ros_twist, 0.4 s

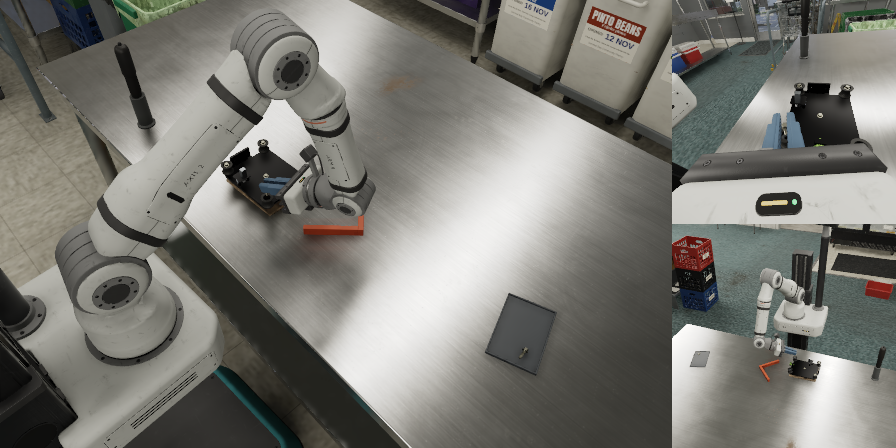R 446 99 94, -24 91 -35, 97 24 -2, 8. Base. Camera -43 -594 923, 47 46 -75, 70 -72 -1

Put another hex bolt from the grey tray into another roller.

twist: {linear: {x: -0.003, y: 0.002, z: -0.016}, angular: {x: -0.03, y: 0.00, z: 0.00}}
gripper: {position: 0.000}
cmd_vel: {linear: {x: 0.000, y: 0.000}, angular: {z: 0.000}}
